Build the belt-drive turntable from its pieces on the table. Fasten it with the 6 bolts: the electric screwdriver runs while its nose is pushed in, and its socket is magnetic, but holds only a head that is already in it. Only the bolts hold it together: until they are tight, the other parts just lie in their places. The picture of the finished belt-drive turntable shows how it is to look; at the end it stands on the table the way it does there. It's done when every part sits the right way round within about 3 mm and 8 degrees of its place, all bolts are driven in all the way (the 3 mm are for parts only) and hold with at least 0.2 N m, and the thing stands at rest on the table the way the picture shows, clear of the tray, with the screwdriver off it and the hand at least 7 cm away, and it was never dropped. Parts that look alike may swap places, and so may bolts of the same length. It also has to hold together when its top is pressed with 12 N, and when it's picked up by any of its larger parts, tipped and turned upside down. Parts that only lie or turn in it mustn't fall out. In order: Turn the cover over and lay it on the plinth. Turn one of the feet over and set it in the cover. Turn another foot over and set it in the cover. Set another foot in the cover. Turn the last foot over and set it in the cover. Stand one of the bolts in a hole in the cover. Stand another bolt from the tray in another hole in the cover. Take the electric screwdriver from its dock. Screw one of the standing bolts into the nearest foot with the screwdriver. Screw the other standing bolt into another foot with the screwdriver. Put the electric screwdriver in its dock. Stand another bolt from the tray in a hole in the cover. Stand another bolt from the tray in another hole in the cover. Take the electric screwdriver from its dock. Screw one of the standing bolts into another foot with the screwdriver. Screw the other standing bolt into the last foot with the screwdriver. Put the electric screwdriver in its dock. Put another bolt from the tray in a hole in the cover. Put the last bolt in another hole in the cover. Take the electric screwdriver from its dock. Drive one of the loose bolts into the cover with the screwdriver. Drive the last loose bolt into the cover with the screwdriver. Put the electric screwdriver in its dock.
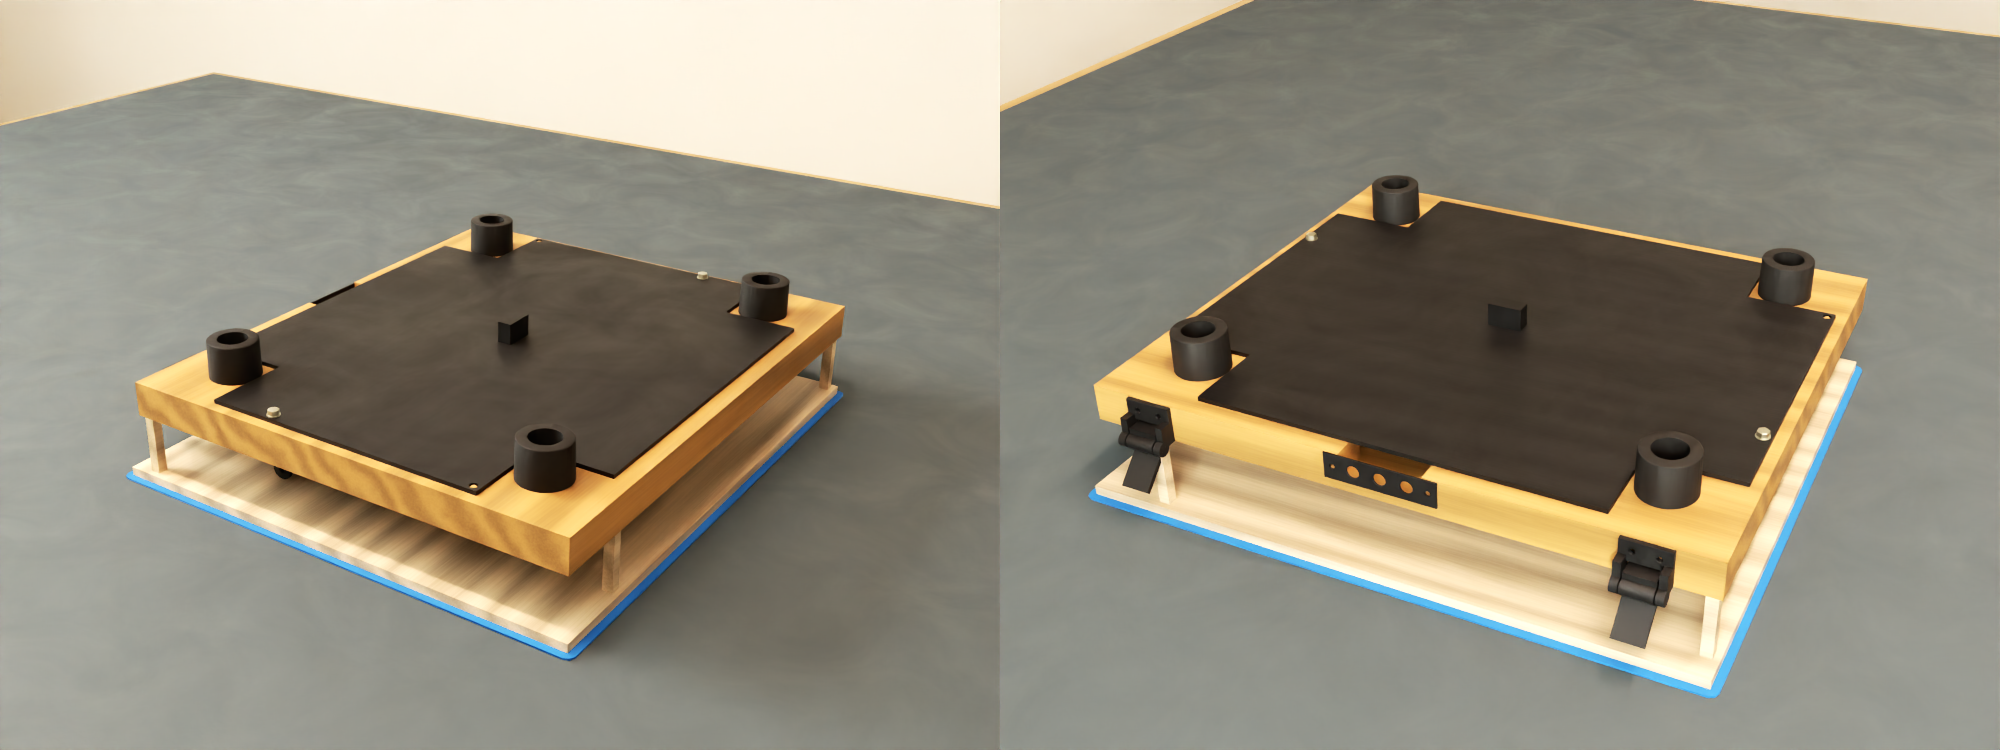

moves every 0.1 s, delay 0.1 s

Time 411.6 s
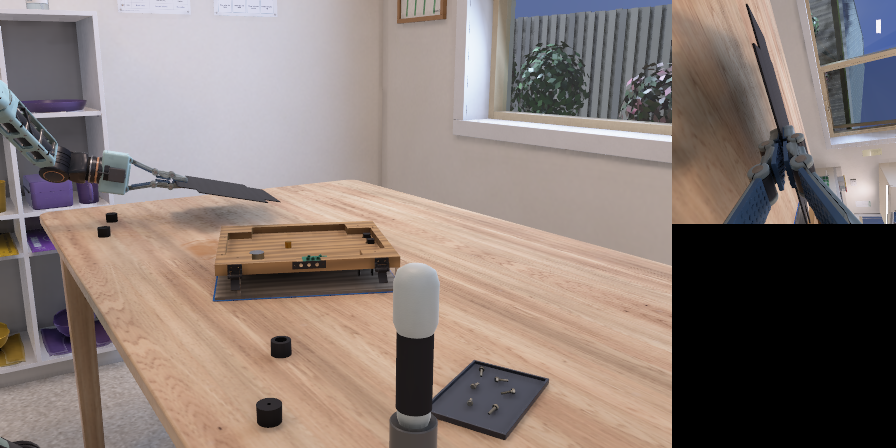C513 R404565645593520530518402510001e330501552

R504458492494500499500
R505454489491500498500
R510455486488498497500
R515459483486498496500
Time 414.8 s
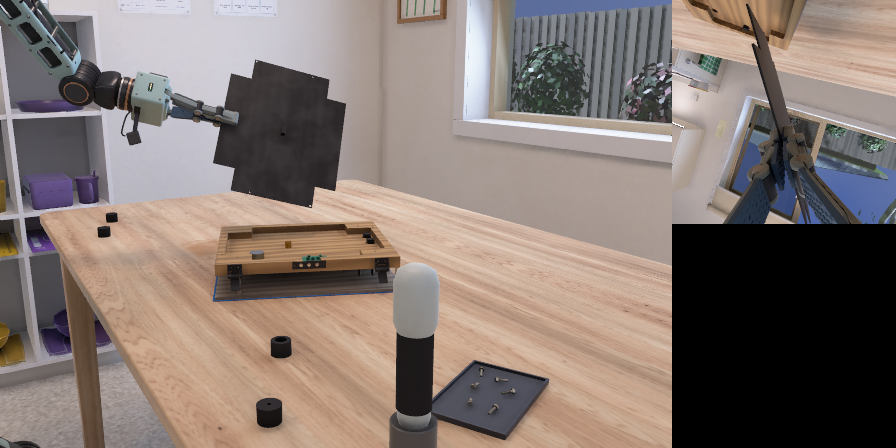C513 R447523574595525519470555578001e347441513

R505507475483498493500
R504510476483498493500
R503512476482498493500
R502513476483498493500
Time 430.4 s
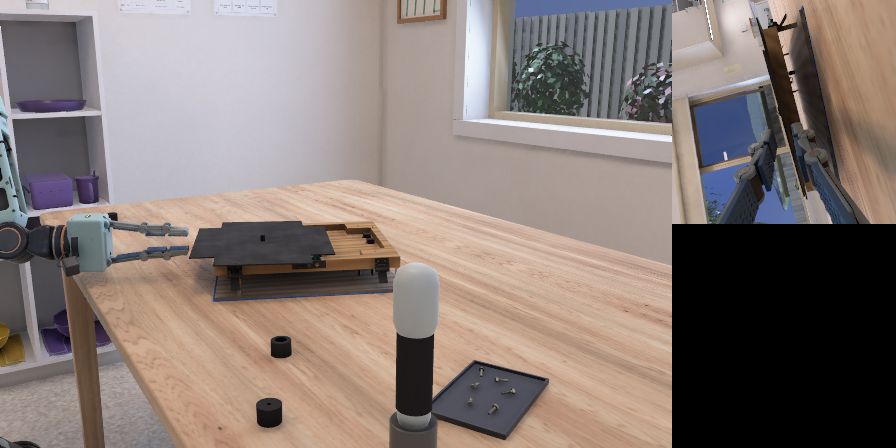C513 R427574535599503513497600499022e333492551

R497490500501500500500
R499484502502500501500
R501484505504500503500
R503487508507500504500
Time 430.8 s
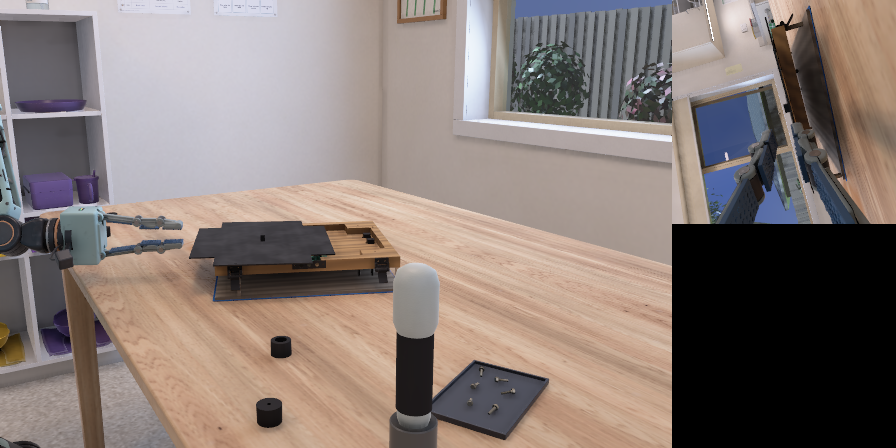C513 R426570535599504513496600500022e332487549

R505490510510501506500
R505492511512501508500
R505493511513501509500
R506494513515502509500
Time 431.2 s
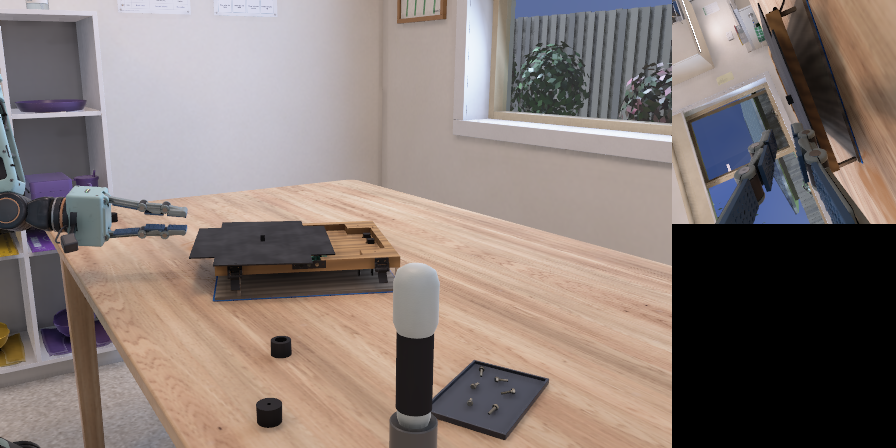C513 R427565539599511513487598514022e336474544

R507496514515503509500
R507498515515503510500
R506499515515503510500
R505498514515504510500e510480484
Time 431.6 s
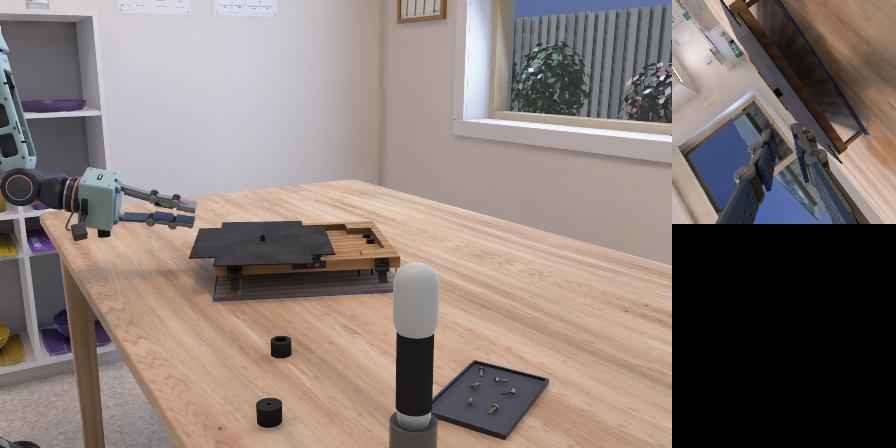C513 R430563545597522513475590537022e342463537

R505498514515504511500
R506499514515504510500
R506500515514505510500
R505500515514506510500
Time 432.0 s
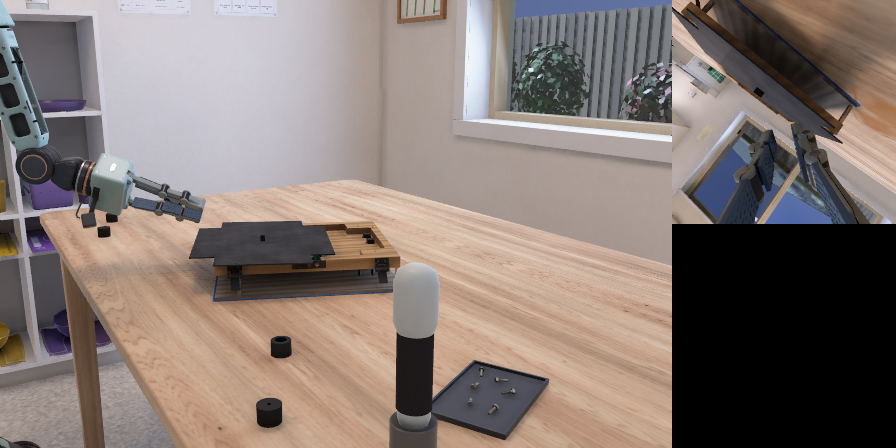C513 R433563551593534513465574558022e347455530

R506499513514507510500
R506499512514507510500
R506499511514507510500
R506499510514507510500
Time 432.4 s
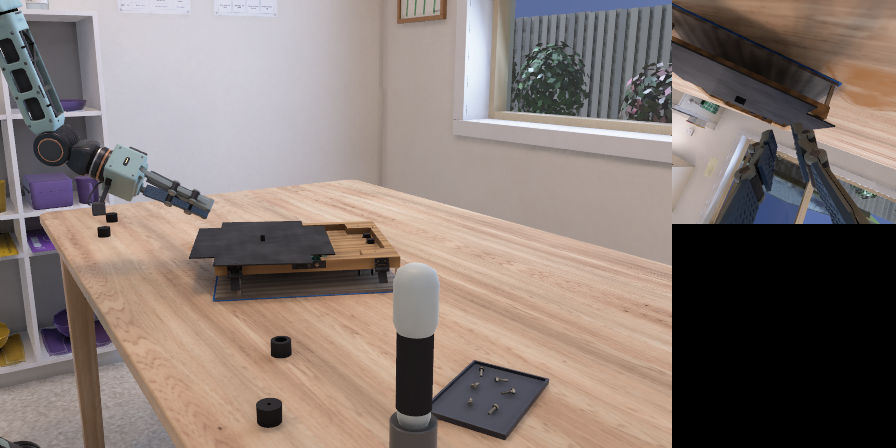C513 R435562557589545512462554575022e351450525

R506500509513508510500
R507500508513509510500
R507500507513509510500
R507499506512509510500
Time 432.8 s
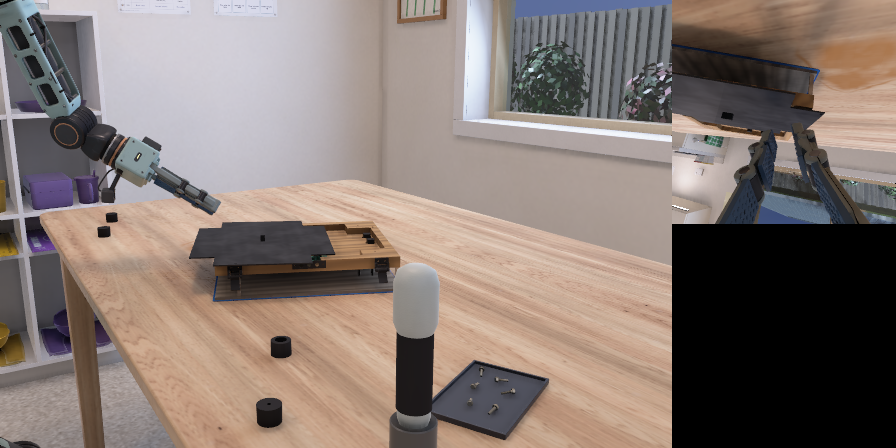C513 R438562561582555511466532588022e356446520

R507499506512510510500
R506499505512510510500
R507499504511511510500
R508499502511511510500
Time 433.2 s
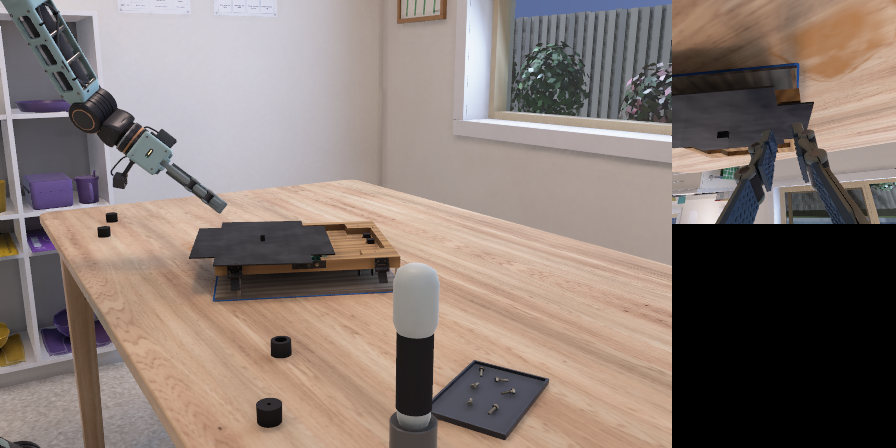C513 R441562564575565511477511597022e360444516

R508500500511511509500
R508500499510512509500
R508500499510512510500
R508499498510512510500
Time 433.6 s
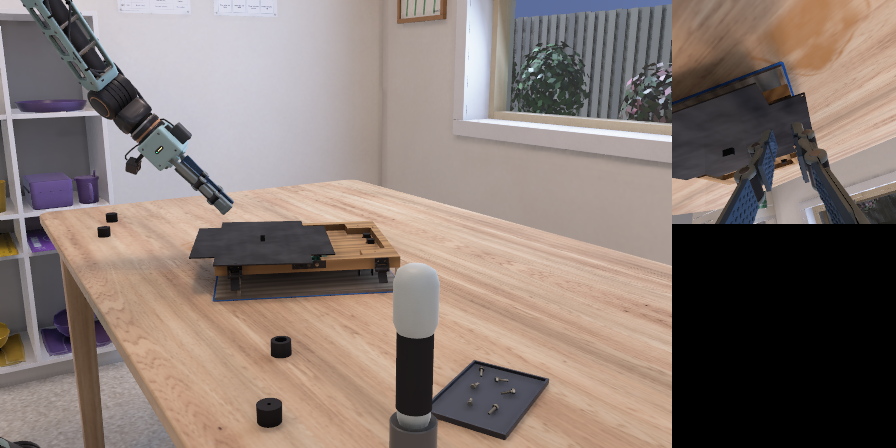C513 R444562564567574509495493600022e365443513

R508499497509513509500
R508500495508514509500
R507500494508514509500
R507500493508514510500
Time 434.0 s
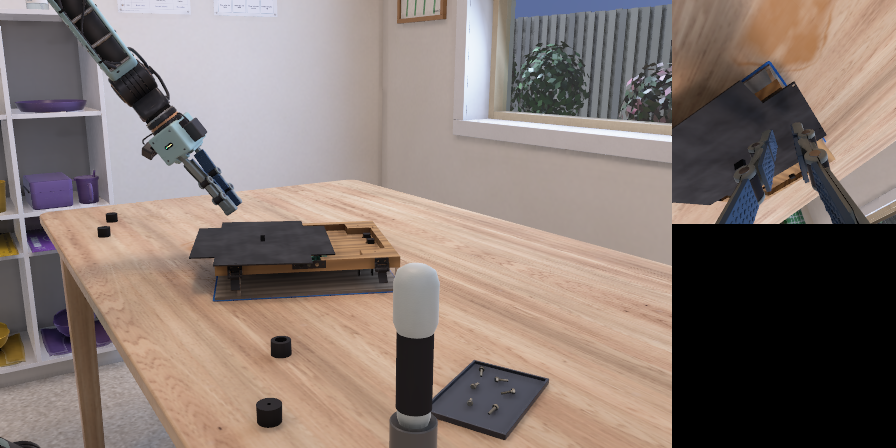C513 R448562563557582508516480597022e371442509

R507500493508514510500
R509500493507514509500
R509499492506514509500
R508499491506514509500
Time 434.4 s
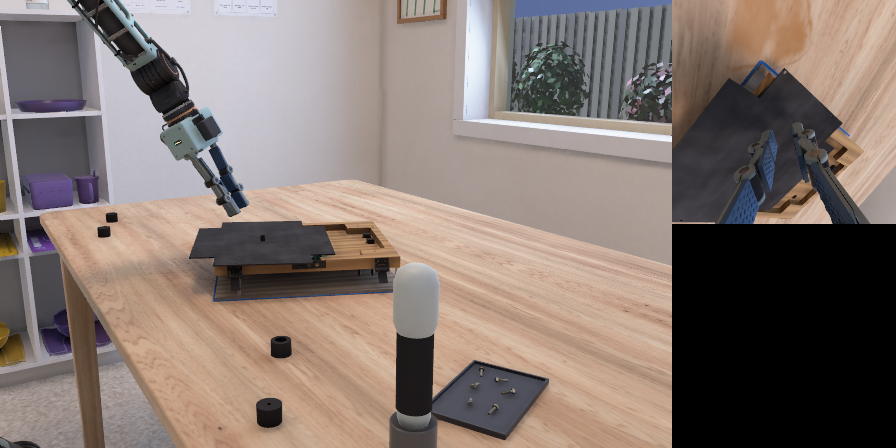C513 R451561560547588506540473587022e378442504

R509500489506515509500
R509500489505516509500
R509500488504516509500
R509500486504515509500
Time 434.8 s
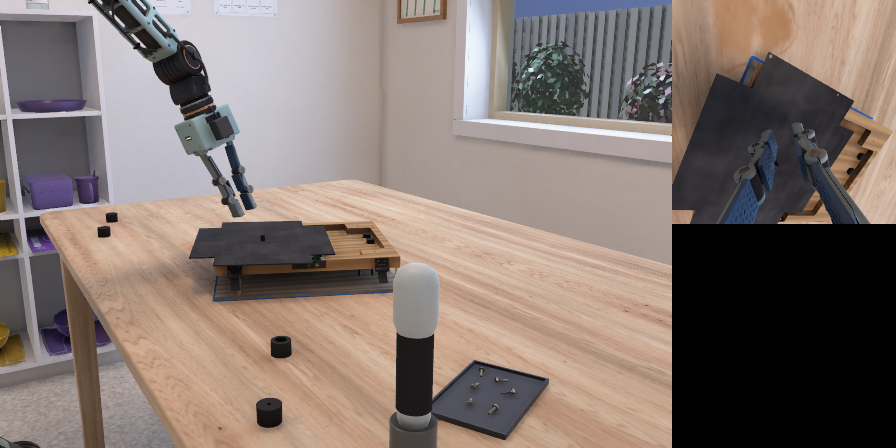C513 R455561555536593504562473573022e384443500

R509500485504516509500
R509499486503516508500
R508499488502515508500
R509499488502516509500
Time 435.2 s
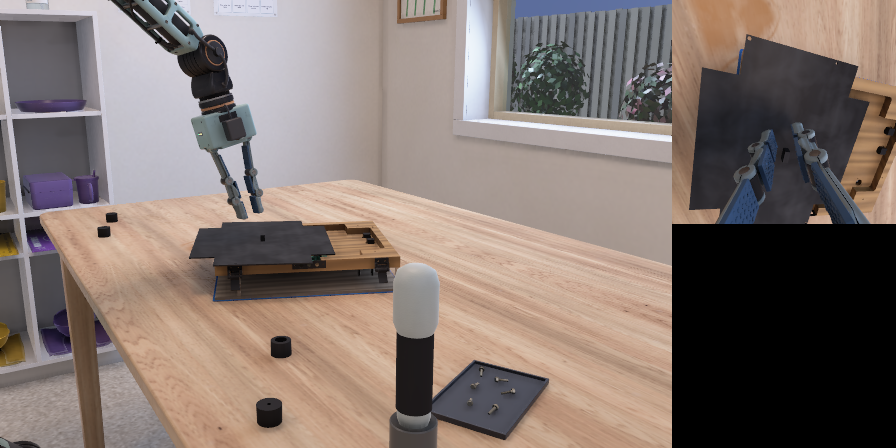C513 R459561549524597503581479554022e390445497

R509499487502516509500
R509500487501516508500
R508501488500514507500
R507501491500512506500
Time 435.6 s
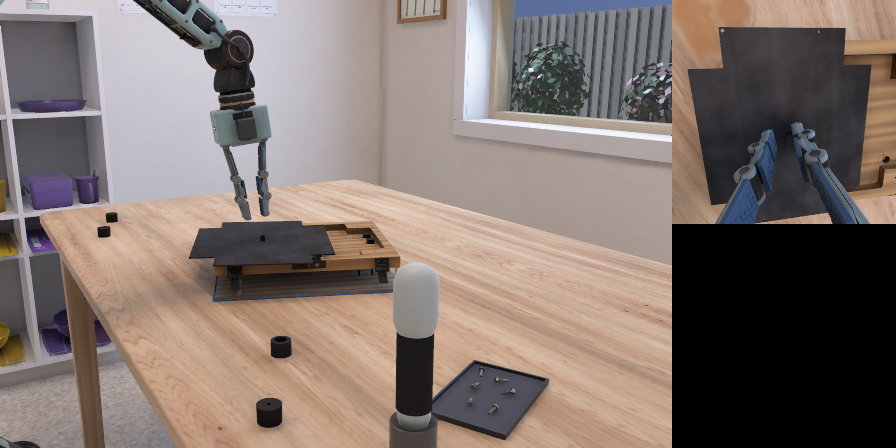C513 R463560544511599501594489532022e396448496

R506502492500511505500
R504503494500509504500
R503505496500506503500
R502507496500504502500
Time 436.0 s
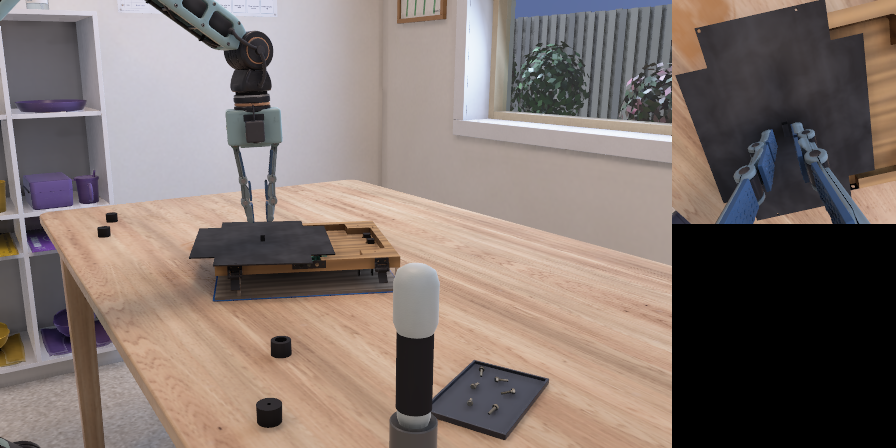C513 R465561541503600500599497516022e400451495

R502505498
R501502499500501500500
hold
hold
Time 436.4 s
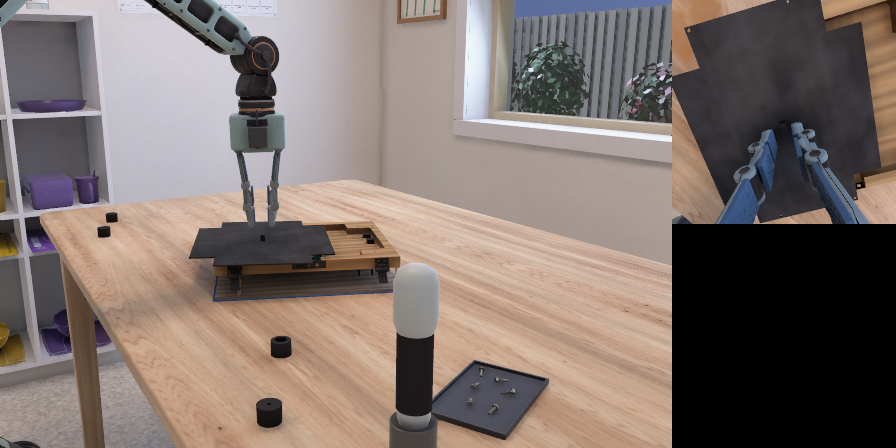C513 R466563539501600500599499512022e402452496

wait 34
R500501501
R500505502499500501500
R500510502499500502500
R500513501
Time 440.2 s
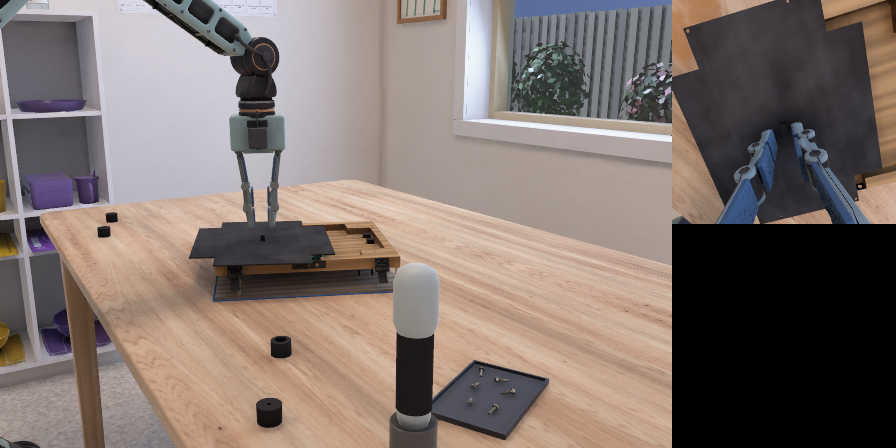C513 R466564540501600499599499512022e403453496

R501511500
R500508500
R500506499
R499503499
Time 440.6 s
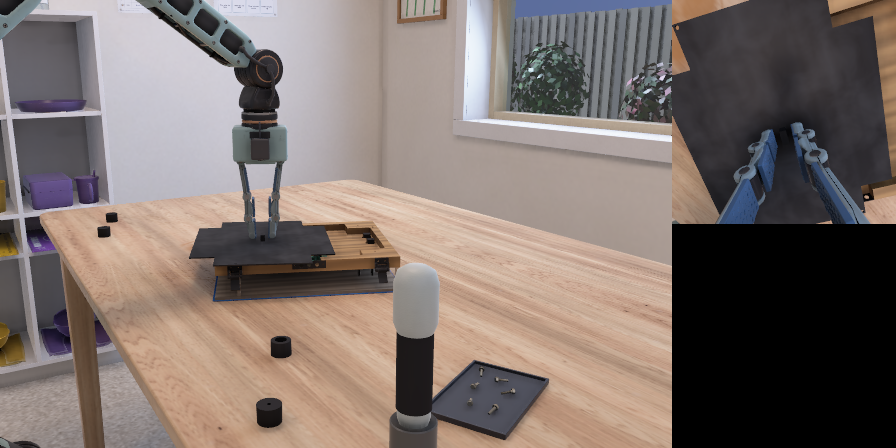C513 R466569540500600499599501512022e405456497

hold
hold
R500500501500500500478
hold
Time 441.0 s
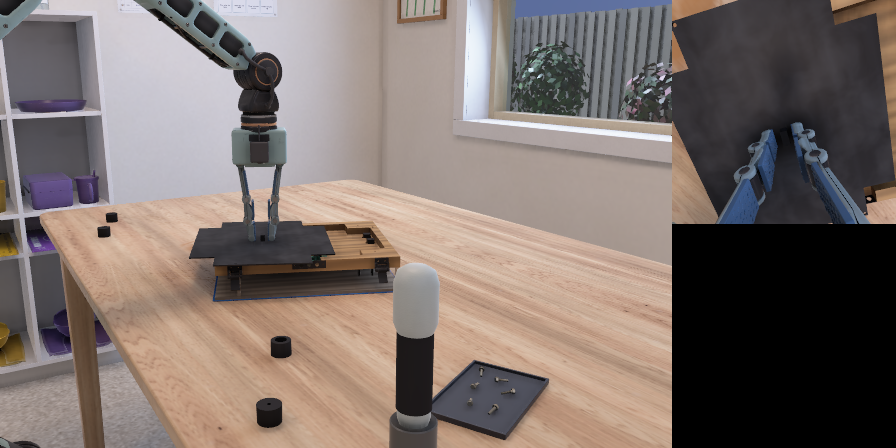C513 R466570540500600499599501512022e405456497

R500500500
hold
hold
hold
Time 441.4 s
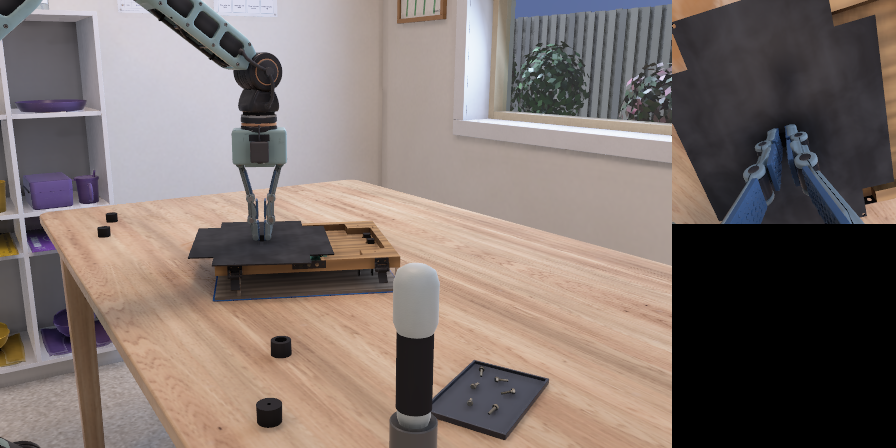C513 R466570540500600499599501512007e405456497

hold
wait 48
R501498500
R502493500500502500500
R502488500500505500500
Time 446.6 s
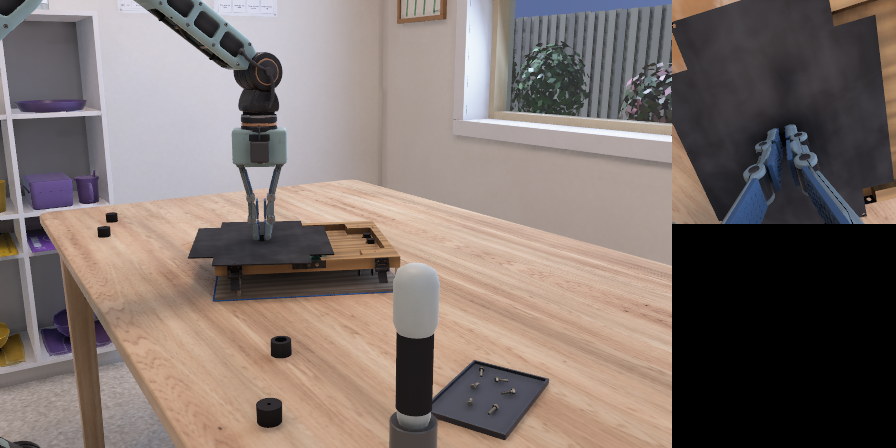C513 R466570540500600499599501512007e405456497

R503488501500508500500
R505492502500510500500
R506496502500513500500
R507498501500516500500
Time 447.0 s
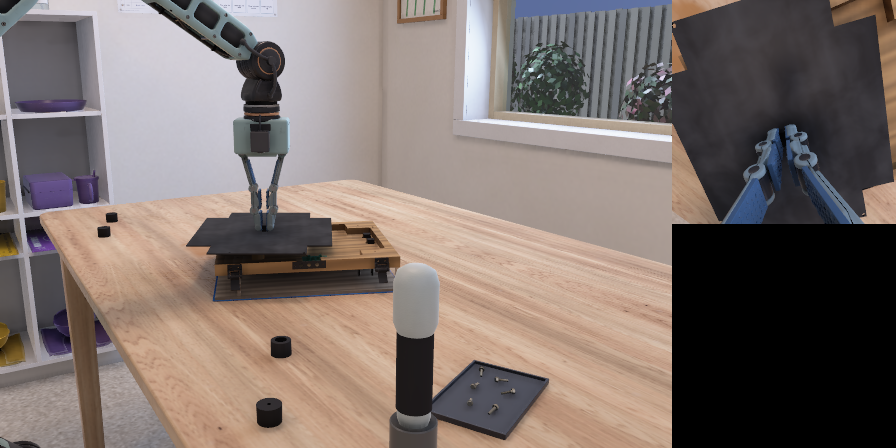C513 R468565540499600499600501501007e404455498

R507498502500517500500
R507499502500518500500
R507499500499518499500
R507500500500518499500
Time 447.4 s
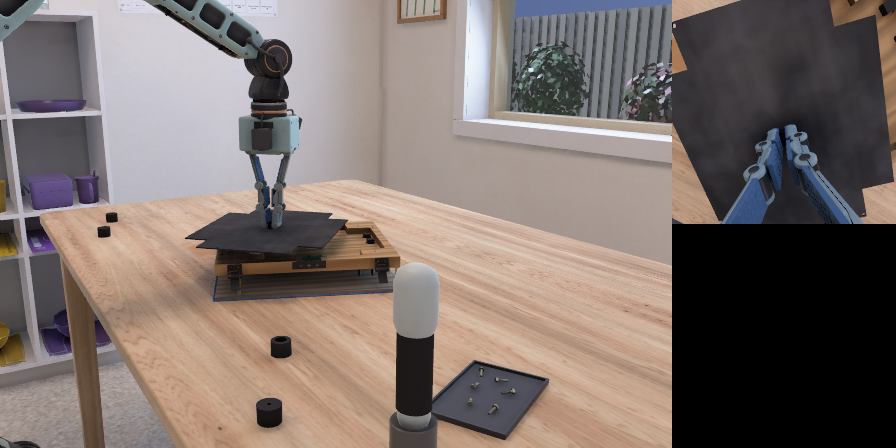C513 R471564541499600499597501475007e405457500

R508500501500518500500
R508501501500518500500
R508501501500518499500
R507500501500518499500
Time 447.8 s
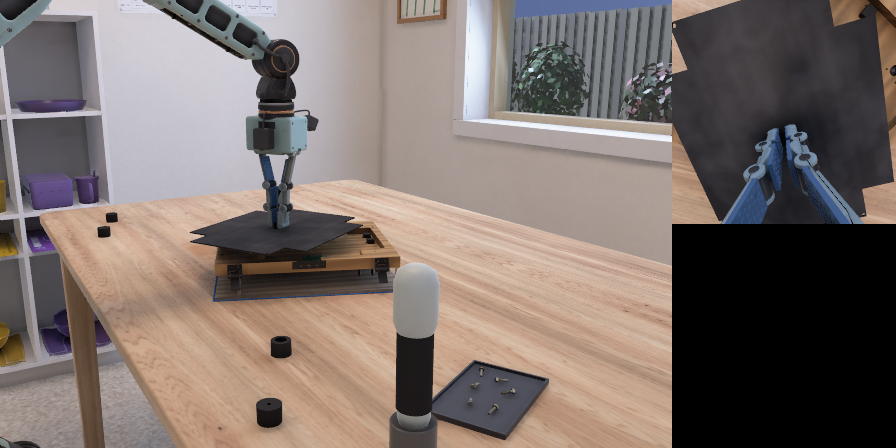C513 R474565542499600499586500449007e406459502

R508500502500518500500
R508501502500518500500
R508501501500518500500
R507500500500518500500
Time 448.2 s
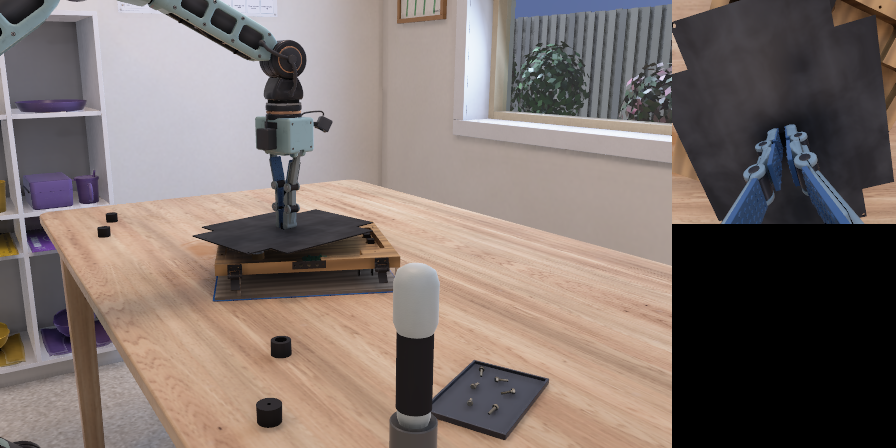C513 R478565542499600499568500427007e407462504

R508499500500518499500
R508499501500518499500
R508499501499517500500
R506500501500516500500
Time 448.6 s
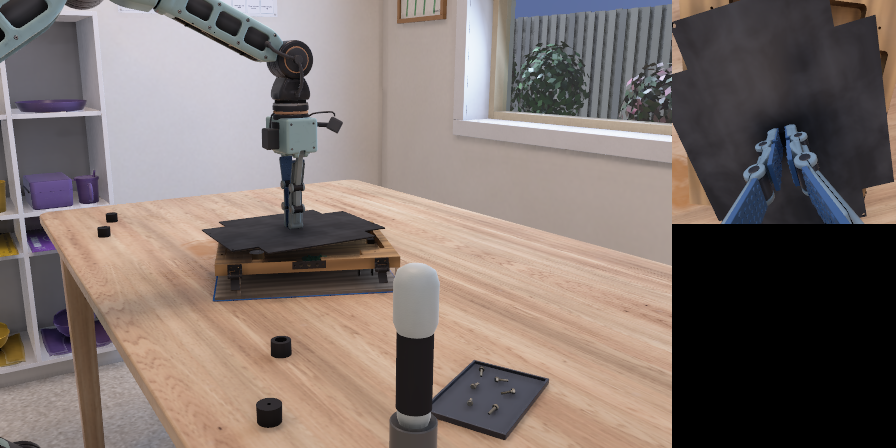C513 R481565543500600499545499411007e408464506

R505501501500515499500
R505502500500513499500
R505503500500511500500
R505504500500509500500
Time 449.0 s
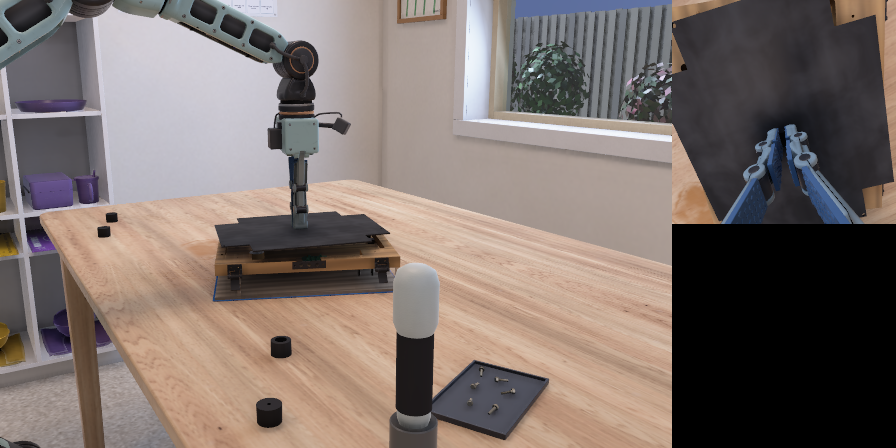C513 R484565543500600499524499403007e409467508

R503506500500506500500
R501507501500503500500
hold
hold
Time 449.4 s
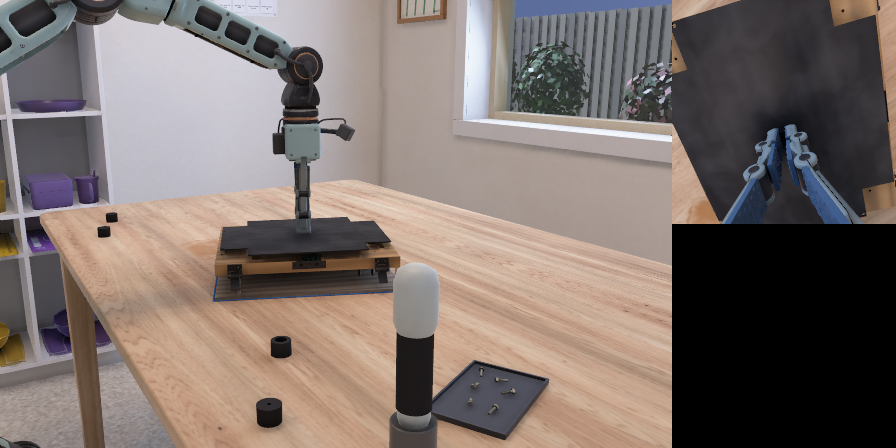C513 R485568543499600499514499401007e410469509

hold
R500500500
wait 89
R500500500
R499502499500501500500
R499503499
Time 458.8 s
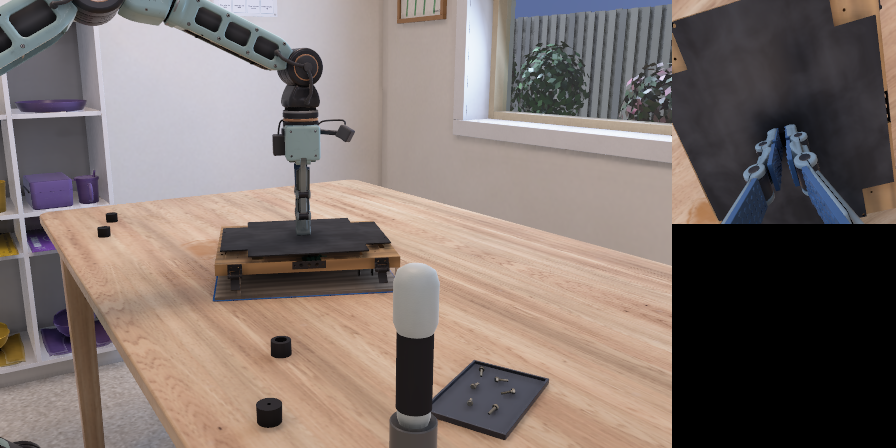C513 R485568543499600499514499401007e410469509

R500502500
R500501500
R500501500
R500501500
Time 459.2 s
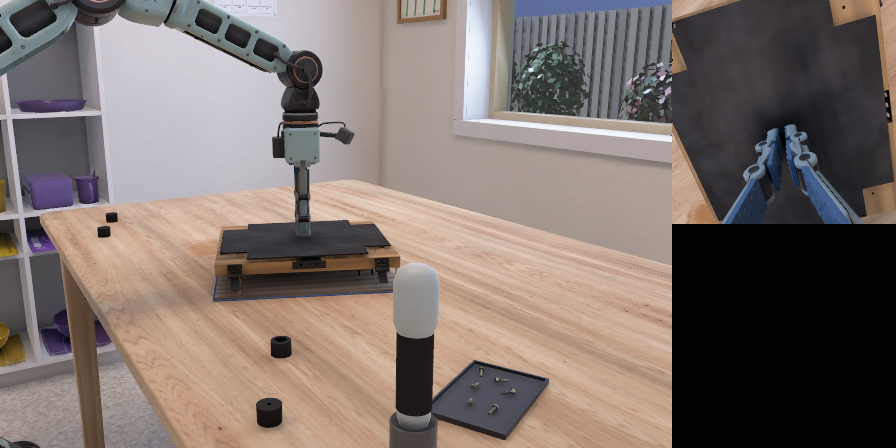C513 R485569543499600499513499401007e410469509

R500501500
R500501500
R500502500
hold
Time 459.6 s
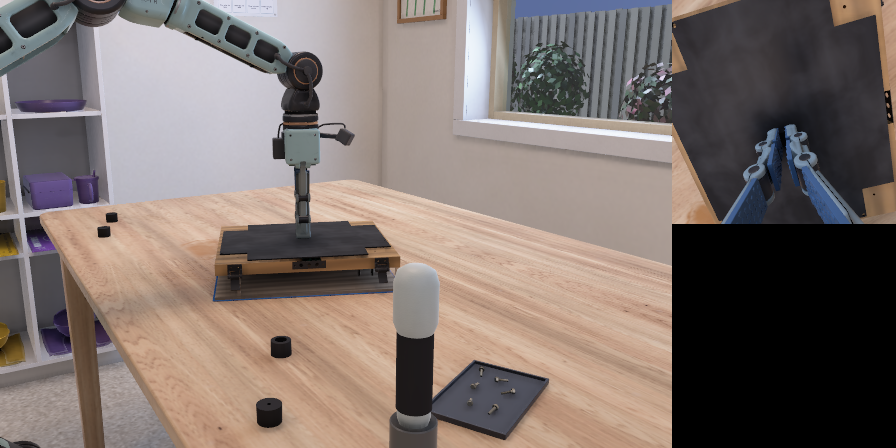C513 R485570543499600499513499401007e410469509

hold
hold
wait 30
R500501500500500500514
R500501500500500500513
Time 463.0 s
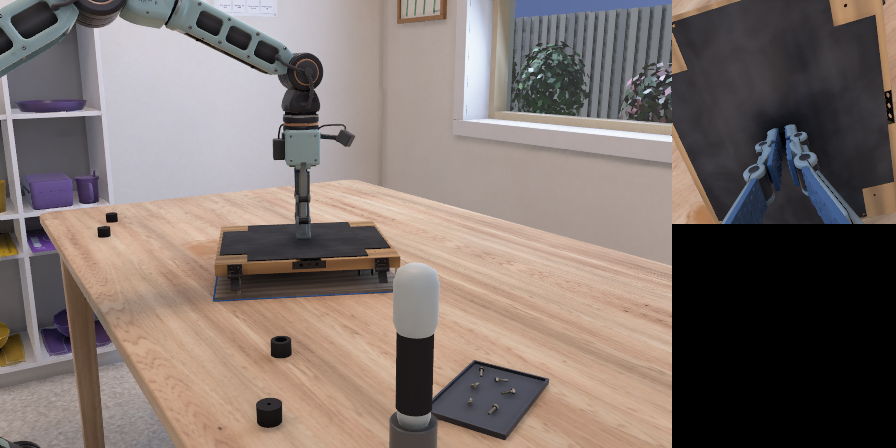C513 R485570543499600499513499401007e410470509

hold
hold
hold
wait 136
R500496500
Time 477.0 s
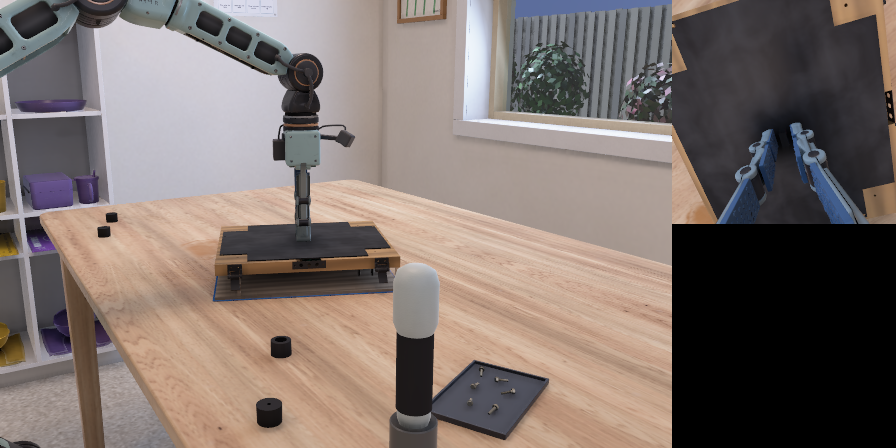C513 R485570543499600499513499401020e410470509

R500490500
R500484500
R501482500500500499500
R501482500
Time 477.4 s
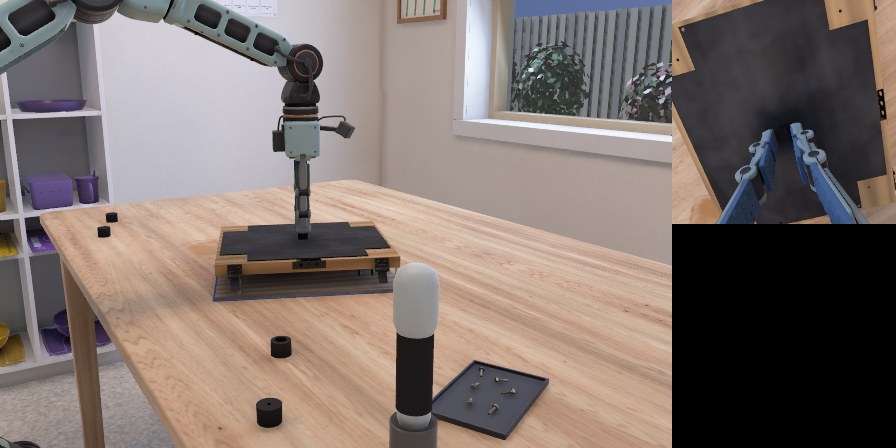C513 R485565543499600499513499401020e410468509

R499484501e494495502
R499488501
hold
hold
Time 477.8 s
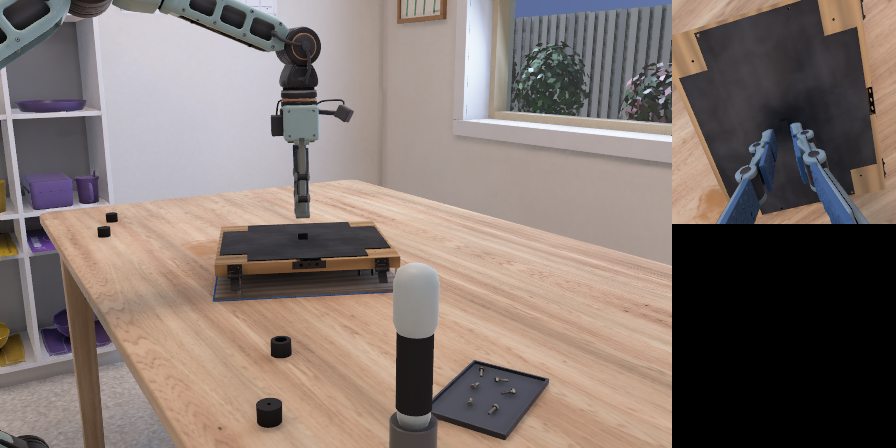C513 R485559543500600499513499401020e407466509

hold
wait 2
B501501500
B507505500
B519512500
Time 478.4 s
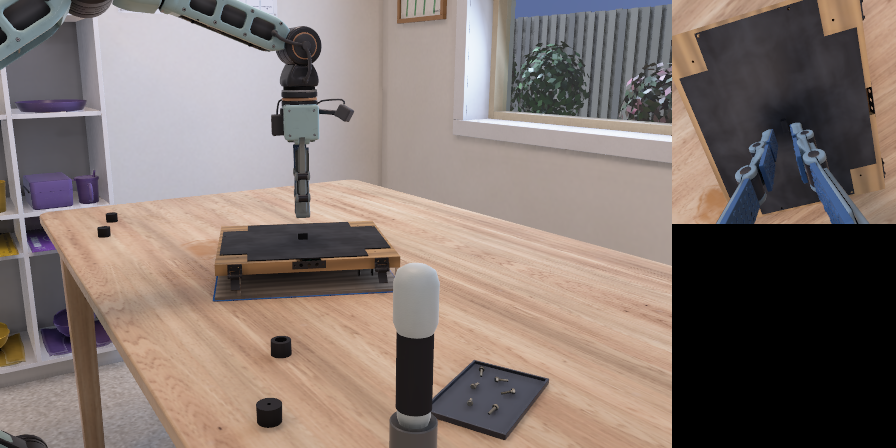C513 R485559544500600499513499401020e408466509

B532520500
R501501502500500500500 B541526500
B546529500
B545528501
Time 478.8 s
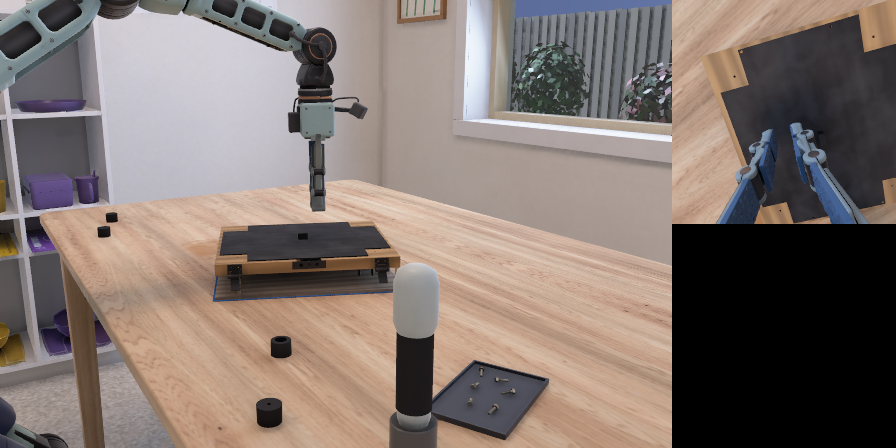C513 R493559559500600499513499401020e414466521

B538524501
B528518500
B515510500
hold
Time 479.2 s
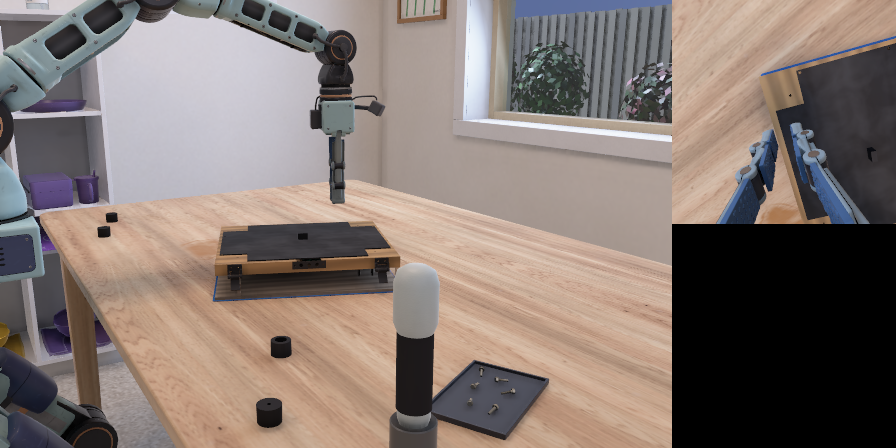C513 R502559575500600499513499401020e423466540

hold
hold
hold
hold
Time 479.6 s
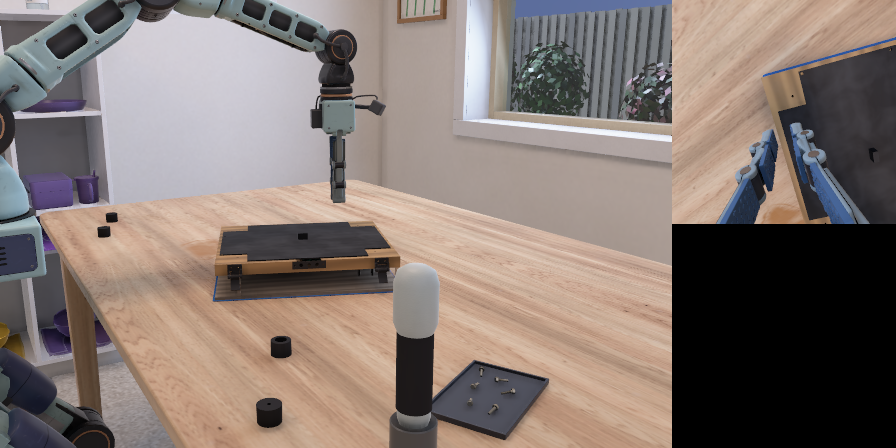C513 R502559575500600499513499401020e424466540

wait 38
R499500500500500500522
R493500503
R484501508500500499500
R475502513500500498500
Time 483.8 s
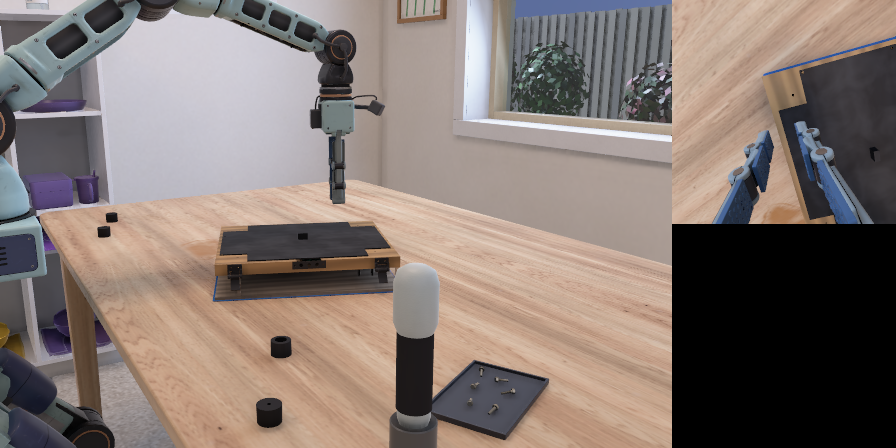C513 R500559576500600499513499401038e423465541

R468502516500500498500
R463502519500501498500
R459502522500501498500
R455503523500500498500
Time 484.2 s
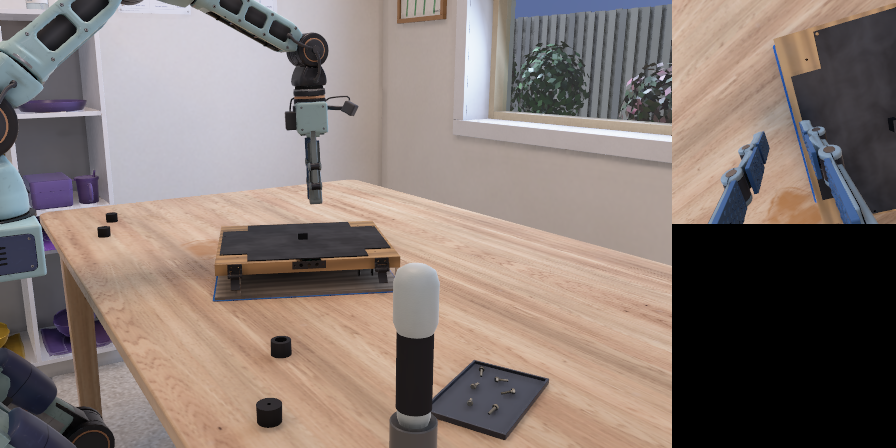C513 R487560583503600500513499401042e413457543

R454504522500500498500
R453505522500500498500
R454506522499501497500
R453506523500501497500
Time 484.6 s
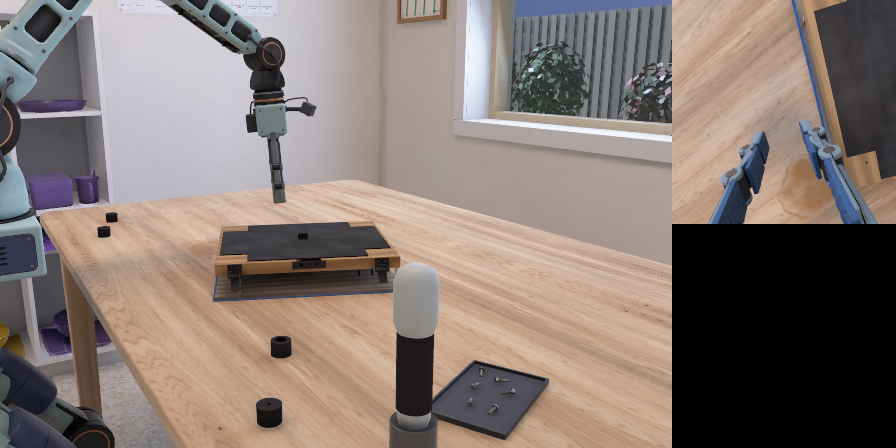C513 R467562592507600500513499401042e400451546

R452505523500500498500
R453505522500500498500
R452507523500501497500
R452506523500501496500
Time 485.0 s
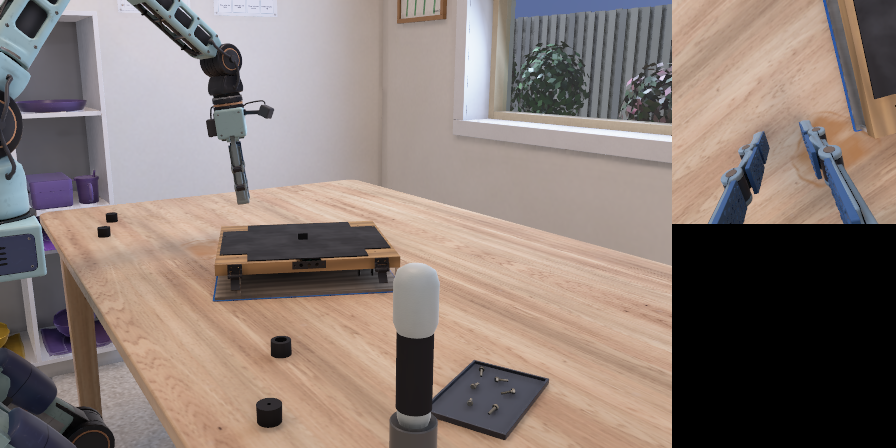C513 R447565603511599500512498401042e387447549

R453505523500500496500
R452505523500500496500
R454503522500501495500
R454504521500501494500
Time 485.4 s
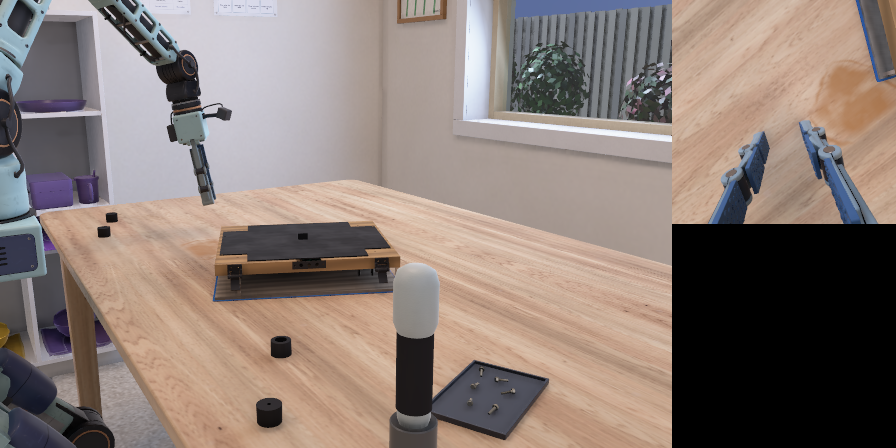C513 R426567613518598500511498401042e374447552

R454506521500501494500
R455506521501501493500
R454506520501501492500
R455505520501501491500
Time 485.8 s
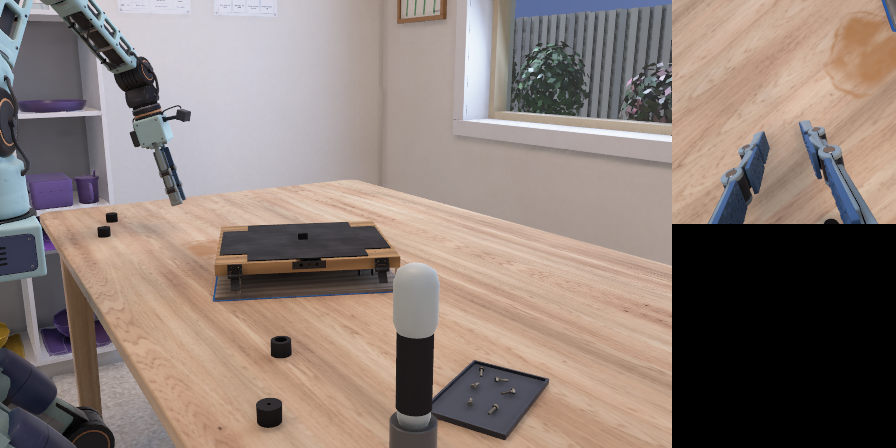C513 R405569622528596500509497400042e359450556

R455505521500502490500e454520510
R453506523501502488500
R452507524501501487500
R454506523501501486500
